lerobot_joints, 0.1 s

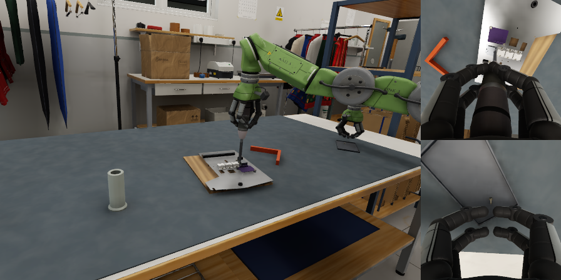R joints 8 14 60 18 32 -110 20, 601 -290 34, 2 -7 -100, 99 13 1, 5, tips 19 -10 131, 18 11 130, -18 11 131, -18 -11 131. L joints 27 18 66 28 60 -139 -61, 571 419 174, 10 -6 -99, -2 100 -7, 0, tips 22 3 141, 18 -9 143, -18 -8 143, -18 18 146. Torso joints 660. Base. Camera -129 990 404, 81 -50 -31, -51 -86 6
{"right_j1.pos": 8.2, "right_j2.pos": 14.4, "right_j3.pos": 59.8, "right_j4.pos": 17.6, "right_j5.pos": 31.6, "right_j6.pos": -110.2, "right_j7.pos": 19.9, "right_grip.pos": 4, "right_thumb_x.pos": 18.8, "right_thumb_y.pos": -10.3, "right_thumb_z.pos": 130.7, "right_index_x.pos": 18.4, "right_index_y.pos": 10.9, "right_index_z.pos": 130.4, "right_middle_x.pos": -18.4, "right_middle_y.pos": 10.8, "right_middle_z.pos": 130.8, "right_ring_x.pos": -18.4, "right_ring_y.pos": -11.0, "right_ring_z.pos": 130.9, "left_j1.pos": 27.2, "left_j2.pos": 18.4, "left_j3.pos": 65.7, "left_j4.pos": 28.1, "left_j5.pos": 59.9, "left_j6.pos": -139.3, "left_j7.pos": -60.6, "left_grip.pos": 0, "left_thumb_x.pos": 21.9, "left_thumb_y.pos": 2.8, "left_thumb_z.pos": 140.8, "left_index_x.pos": 18.4, "left_index_y.pos": -8.8, "left_index_z.pos": 143.1, "left_middle_x.pos": -18.4, "left_middle_y.pos": -8.0, "left_middle_z.pos": 143.1, "left_ring_x.pos": -18.4, "left_ring_y.pos": 17.9, "left_ring_z.pos": 145.8, "t1.pos": 659.6, "forward.pos": 0.0, "left.pos": 0.0, "turn_left.pos": 0.0}

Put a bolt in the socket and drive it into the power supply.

{"right_j1.pos": 8.2, "right_j2.pos": 14.4, "right_j3.pos": 59.9, "right_j4.pos": 17.6, "right_j5.pos": 31.6, "right_j6.pos": -110.2, "right_j7.pos": 19.8, "right_grip.pos": 4, "right_thumb_x.pos": 18.9, "right_thumb_y.pos": -9.7, "right_thumb_z.pos": 130.2, "right_index_x.pos": 18.4, "right_index_y.pos": 11.1, "right_index_z.pos": 130.6, "right_middle_x.pos": -18.4, "right_middle_y.pos": 11.0, "right_middle_z.pos": 130.7, "right_ring_x.pos": -18.4, "right_ring_y.pos": -11.1, "right_ring_z.pos": 130.9, "left_j1.pos": 27.2, "left_j2.pos": 17.8, "left_j3.pos": 65.6, "left_j4.pos": 28.6, "left_j5.pos": 59.5, "left_j6.pos": -138.9, "left_j7.pos": -61.0, "left_grip.pos": 0, "left_thumb_x.pos": 18.1, "left_thumb_y.pos": -3.3, "left_thumb_z.pos": 136.5, "left_index_x.pos": 18.4, "left_index_y.pos": 12.4, "left_index_z.pos": 131.0, "left_middle_x.pos": -18.4, "left_middle_y.pos": 11.9, "left_middle_z.pos": 130.9, "left_ring_x.pos": -18.4, "left_ring_y.pos": -11.1, "left_ring_z.pos": 130.9, "t1.pos": 659.7, "forward.pos": 0.0, "left.pos": 0.1, "turn_left.pos": 0.0}
